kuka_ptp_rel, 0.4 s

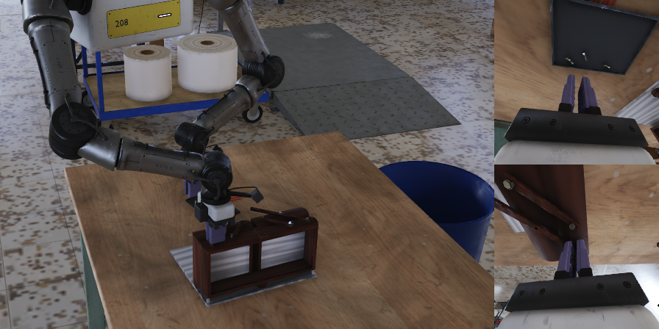R joints 50 17 -82 75 55 -76 157, 504 -57 182, -1 0 -100, 99 -13 -1, 6. L joints -1 34 -77 108 6 -74 -13, 110 123 62, 0 0 -100, 100 -2 0, 10. Torso joints 583. Base. Camera 1778 -906 1174, -71 52 -46, 58 81 2

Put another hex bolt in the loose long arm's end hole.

R: PTP_REL {A1 -7.27, A2 -2.21, A3 12.86, A4 -0.85, A5 -9.03, A6 -6.34, A7 12.85}
R: GRIP(0.0)
L: PTP_REL {A1 0.01, A2 -0.02, A3 0.00, A4 -0.17, A5 0.01, A6 0.14, A7 -0.02}
SET_torso({t1 0.9})
